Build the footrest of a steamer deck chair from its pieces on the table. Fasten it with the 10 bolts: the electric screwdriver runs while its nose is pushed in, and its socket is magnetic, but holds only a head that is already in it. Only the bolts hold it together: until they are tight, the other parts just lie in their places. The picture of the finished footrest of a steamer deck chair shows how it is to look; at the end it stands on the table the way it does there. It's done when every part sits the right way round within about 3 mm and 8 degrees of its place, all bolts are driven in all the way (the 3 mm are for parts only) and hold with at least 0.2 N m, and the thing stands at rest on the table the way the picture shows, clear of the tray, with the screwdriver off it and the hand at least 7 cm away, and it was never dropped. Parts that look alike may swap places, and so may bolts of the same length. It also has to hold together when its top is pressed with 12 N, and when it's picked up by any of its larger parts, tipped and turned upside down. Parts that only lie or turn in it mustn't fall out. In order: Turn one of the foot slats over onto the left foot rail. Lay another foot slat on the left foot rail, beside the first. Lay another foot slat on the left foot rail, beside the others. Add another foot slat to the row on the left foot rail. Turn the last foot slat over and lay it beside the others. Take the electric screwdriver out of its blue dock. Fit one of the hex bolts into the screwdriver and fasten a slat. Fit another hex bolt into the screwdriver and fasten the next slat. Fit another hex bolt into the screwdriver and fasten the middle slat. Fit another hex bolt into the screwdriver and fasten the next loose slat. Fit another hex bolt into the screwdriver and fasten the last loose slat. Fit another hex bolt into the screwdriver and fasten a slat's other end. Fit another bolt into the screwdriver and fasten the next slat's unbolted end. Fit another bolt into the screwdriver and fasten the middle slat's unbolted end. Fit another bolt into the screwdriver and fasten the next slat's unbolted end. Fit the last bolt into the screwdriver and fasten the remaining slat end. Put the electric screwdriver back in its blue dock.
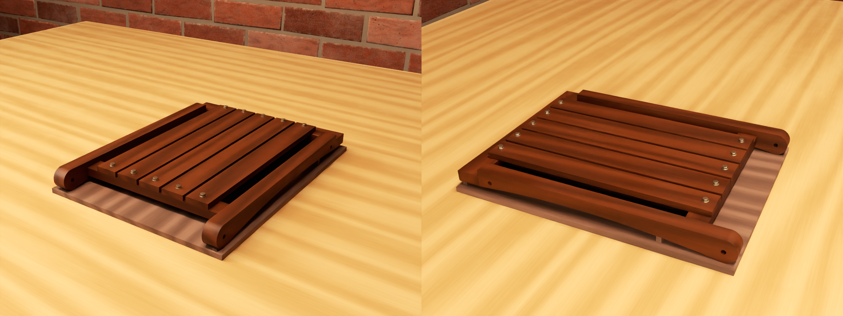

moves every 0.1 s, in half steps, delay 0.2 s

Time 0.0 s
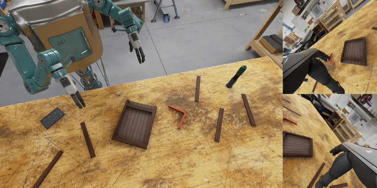C557 R416655348500600500554500416096t515488623i521606624m504606625e351657371 L489653421500600500446500584096t515512623i521394624m504394625e487650497

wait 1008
R500502500 L500502500
R500512500e499510496 L500512500e504506503
R500526500e496520487 L500524500e507516505
R500536498e493528479 L500536498e510528504
R500546498e490534472 L502546498e510538504
R500556500e489542468 L502560498502500500500e510550502
R500564500e490548462 L503572496504500503500e509562497
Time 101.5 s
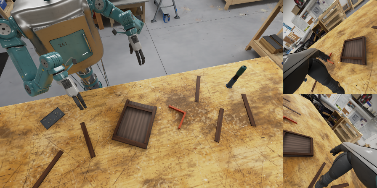C557 R416661348500600500554500416096t515488623i521606624m504606625e349662368 L489659420500600500446500584096t515512623i521394624m504394625e488655498

R500568500502500500500e493554456 L503582494504500503500e511572492
R500570498e498560451 L503588494504500503500e516580490
R500570500e501564445 L505588495504500503500e522584487
R500568500e506566438 L505586495503500505500e529586484
R500562500e511566433 L505580495503500505500e537584484
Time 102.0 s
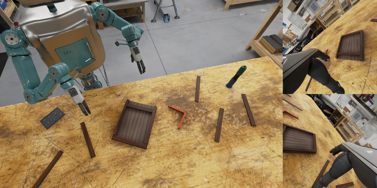C557 R417679348499600501554501416096t515488623i521606624m504606625e344673361 L490680419498600505446495584096t515512623i521394624m504394625e486671498

R498554500e517564432 L503572496e541580482
R498544502e521558433 L502560498500502502500e545574483
R498532500e523550437 L502546500500502502500e545564483
R498518500e523538445 L502528500e545548485
R498506500498500498500e520526455 L502512500498500500500e538532488
